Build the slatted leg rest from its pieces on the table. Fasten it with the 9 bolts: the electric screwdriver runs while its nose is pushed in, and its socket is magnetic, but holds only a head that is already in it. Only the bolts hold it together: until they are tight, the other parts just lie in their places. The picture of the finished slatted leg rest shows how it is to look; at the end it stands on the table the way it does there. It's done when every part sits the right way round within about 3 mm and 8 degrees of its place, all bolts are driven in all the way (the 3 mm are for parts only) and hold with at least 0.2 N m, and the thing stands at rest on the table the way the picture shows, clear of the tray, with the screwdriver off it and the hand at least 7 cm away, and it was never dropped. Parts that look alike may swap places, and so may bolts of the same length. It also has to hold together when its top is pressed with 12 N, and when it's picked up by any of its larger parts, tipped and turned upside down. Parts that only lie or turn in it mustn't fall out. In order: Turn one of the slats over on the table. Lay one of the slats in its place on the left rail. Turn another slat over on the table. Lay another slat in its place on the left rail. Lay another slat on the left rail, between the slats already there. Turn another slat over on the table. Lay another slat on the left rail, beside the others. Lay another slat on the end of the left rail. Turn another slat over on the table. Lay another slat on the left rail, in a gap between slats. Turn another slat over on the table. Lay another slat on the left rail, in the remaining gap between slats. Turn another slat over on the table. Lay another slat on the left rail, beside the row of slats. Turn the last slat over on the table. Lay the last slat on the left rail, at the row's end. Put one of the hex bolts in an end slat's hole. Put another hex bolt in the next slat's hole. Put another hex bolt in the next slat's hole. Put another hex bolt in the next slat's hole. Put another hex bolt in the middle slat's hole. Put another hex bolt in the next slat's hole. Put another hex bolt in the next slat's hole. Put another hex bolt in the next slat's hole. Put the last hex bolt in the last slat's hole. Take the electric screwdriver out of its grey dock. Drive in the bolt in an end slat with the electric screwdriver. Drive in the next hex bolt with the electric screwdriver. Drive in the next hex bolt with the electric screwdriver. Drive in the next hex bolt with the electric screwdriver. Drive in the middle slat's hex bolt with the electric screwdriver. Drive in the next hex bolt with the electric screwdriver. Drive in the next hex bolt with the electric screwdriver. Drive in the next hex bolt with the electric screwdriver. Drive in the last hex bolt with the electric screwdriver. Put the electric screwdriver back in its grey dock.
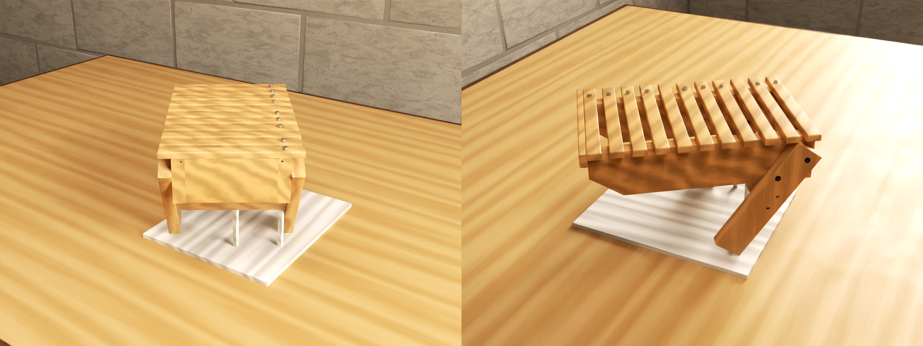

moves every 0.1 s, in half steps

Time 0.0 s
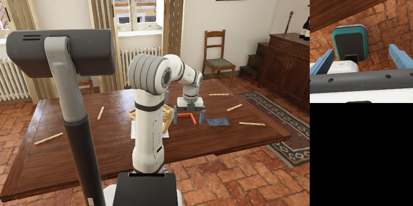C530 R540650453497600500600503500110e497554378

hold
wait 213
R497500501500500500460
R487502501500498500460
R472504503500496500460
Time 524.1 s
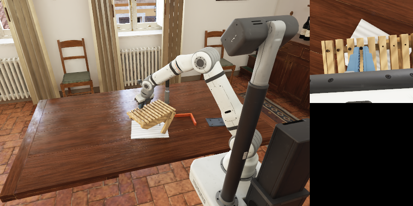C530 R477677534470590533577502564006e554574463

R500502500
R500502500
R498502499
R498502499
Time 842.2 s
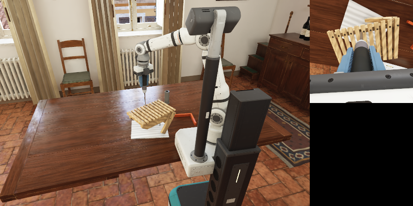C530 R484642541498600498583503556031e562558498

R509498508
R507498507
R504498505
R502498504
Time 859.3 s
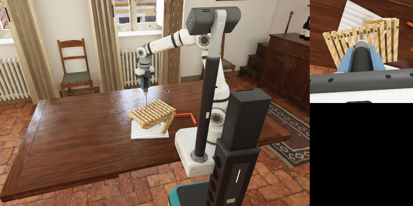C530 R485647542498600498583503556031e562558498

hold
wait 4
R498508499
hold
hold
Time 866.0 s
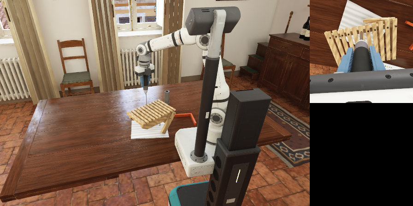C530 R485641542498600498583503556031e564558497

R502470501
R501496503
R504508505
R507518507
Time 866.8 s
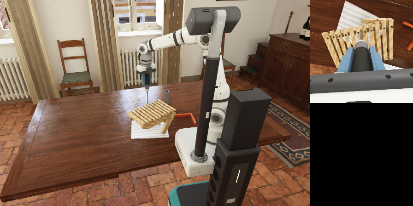C530 R487642544498600498583503556031e564558498

hold
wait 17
R502500501500504500500
R502498501500506500500
R506498502500512500500
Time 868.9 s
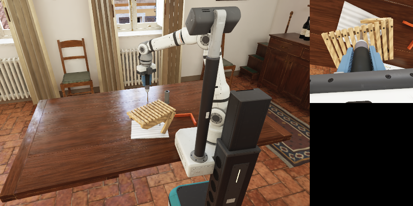C530 R488643545498600498584502554031e564558498

R508498503500520500500
R508498506500524500500
R509498508500524500500
R510498507500522500500
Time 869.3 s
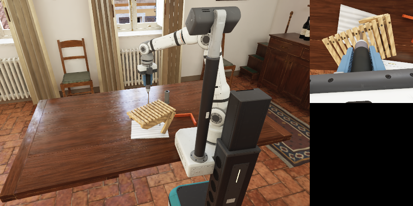C530 R489643546498600498592502540031e565558498

R509498504500518500500
R506498502500512500500
R503498502500508500500
hold
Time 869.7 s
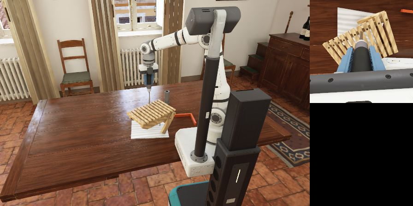C530 R491643547498600498595502530031e566557498

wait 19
R500498500
R500500500
hold
R498500499
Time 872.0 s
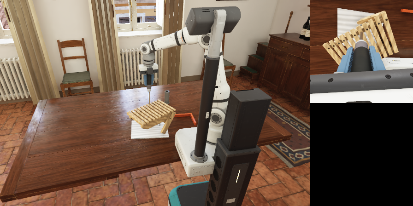C530 R491643547498600499595502530031e566558498

R498500499
hold
R500500500
hold
R500500500
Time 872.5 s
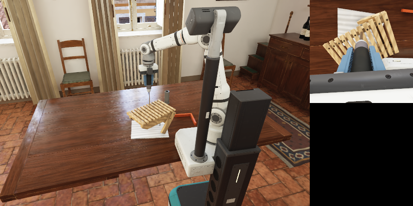C530 R490643547498600499595503530031e565558498

hold
R501500498
hold
R498500499
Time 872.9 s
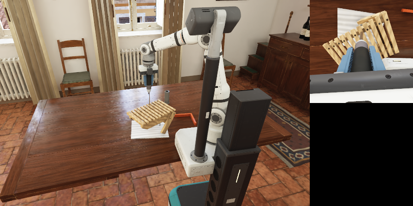C530 R490644547498600499595503530031e565558498

hold
R500500500
R500500500
hold
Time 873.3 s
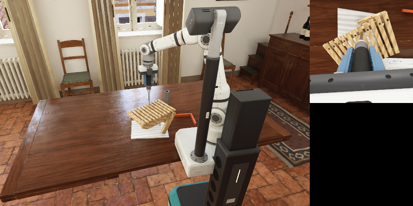C530 R490644547498600499595503530031e565558498

R500500500
R500500500
hold
R500500500
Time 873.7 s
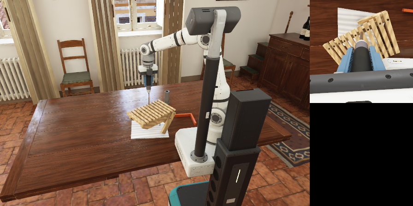C530 R490644547498600498595503530031e565558498

hold
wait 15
R500504500
R500506500
hold
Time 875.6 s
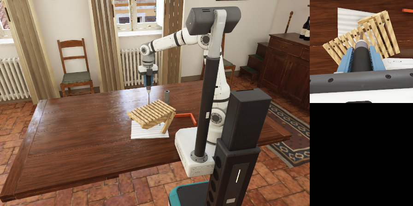C530 R490645546498600498595503530031e565558498

R500506500
hold
R500506500
hold
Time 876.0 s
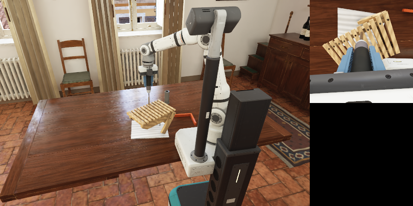C530 R490645546498600498595503530031e565558498

R500508500
hold
hold
hold
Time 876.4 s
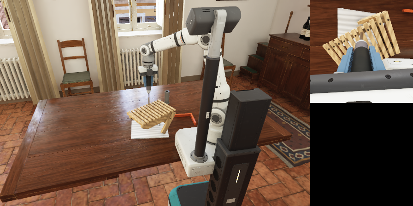C530 R490645546498600499595503530031e565558498

hold
hold
R500508500
hold
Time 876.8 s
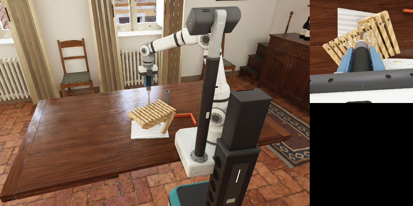C530 R490645546498600499595503530031e565558498

R500506500500502500500
R500506500
R500508500
hold
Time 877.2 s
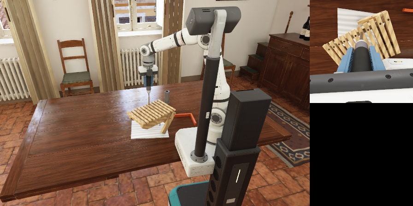C530 R490646546498600499596503529031e565558498

hold
hold
hold
hold
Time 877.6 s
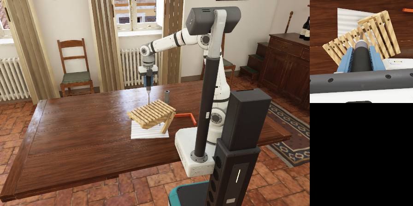C530 R490646546498600499596503529031e565558498

R499508502
hold
hold
hold
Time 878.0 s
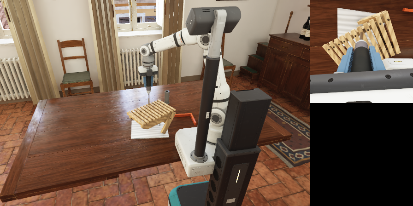C530 R490646547498600498596503529031e564558499

hold
R500508500
hold
R500506500
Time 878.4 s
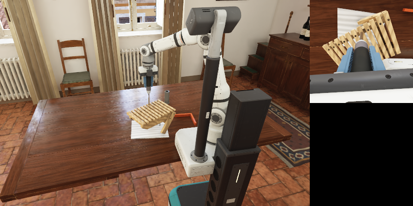C530 R490646546498600498596503529031e564558499

hold
hold
R500508500
hold
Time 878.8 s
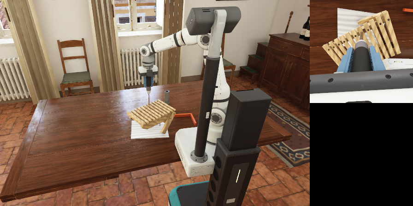C530 R490646546498600498596503529031e564558499

hold
hold
hold
hold
